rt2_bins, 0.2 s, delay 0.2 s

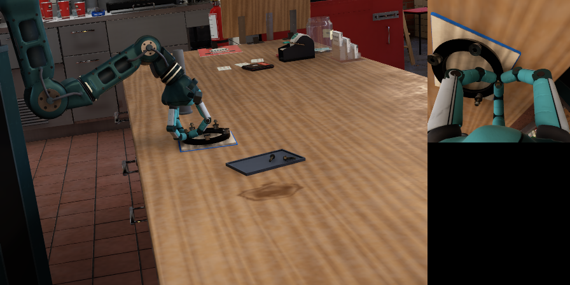R 342 216 777, 0 0 -100, -94 -33 0, 10, tips 0 -14 136, 12 7 135, -11 6 136. Base. Camera 995 -1219 1194, -36 89 -27, 93 35 -11

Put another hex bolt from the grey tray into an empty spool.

0 128 128 128 128 128 128 236 128 126 128 129 129 128 126 129 128 128 128 128
